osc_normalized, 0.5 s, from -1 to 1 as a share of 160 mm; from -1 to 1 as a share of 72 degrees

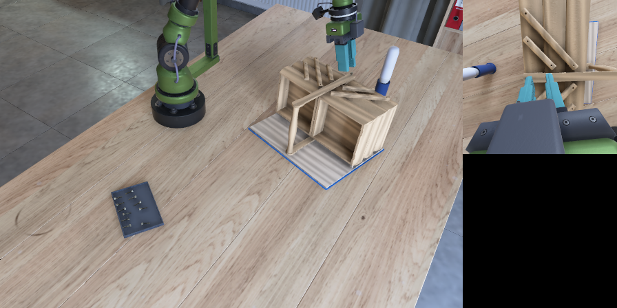R 434 206 983, 30 -5 -95, -15 -99 0, 22. Camera 708 -728 1533, -41 59 -69, 82 57 1

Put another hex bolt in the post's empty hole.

[0.082, -0.660, -0.017, 0.006, 0.154, 0.139, 0.27]
